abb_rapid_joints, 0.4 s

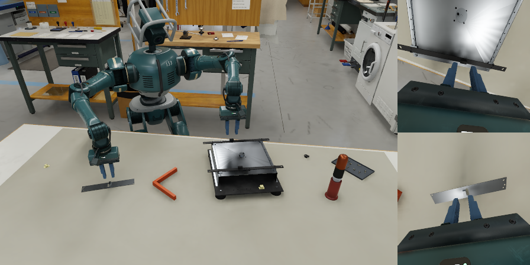R joints 98 38 -110 54 -76 82 22, 596 -358 57, -1 0 -100, -16 -99 0, 22. L joints 109 19 -118 50 -63 86 9, 613 196 141, 0 1 -100, -30 -95 -1, 30. Torso joints 260. Base. Camera 1577 -336 822, -79 31 -53, 37 93 -2
T_ROB_R: MoveAbsJ [97.8,38.4,-109.7,53.5,-76.0,82.2,22.5], vmax, fine, tool0;
T_ROB_R: g_MoveTo 21.8;
T_ROB_L: MoveAbsJ [108.8,18.6,-117.9,50.3,-62.9,85.8,8.8], vmax, fine, tool0;
T_ROB_L: g_MoveTo 30.1;
Set_torso [260.0];
Set_base [0.0,0.0,0.0];

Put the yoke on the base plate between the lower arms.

T_ROB_R: MoveAbsJ [96.7,38.2,-109.7,53.0,-76.3,81.0,22.2], vmax, fine, tool0;
T_ROB_L: MoveAbsJ [108.8,18.6,-117.9,50.3,-62.8,85.9,8.8], vmax, fine, tool0;
Set_base [-0.1,-0.2,0.0];
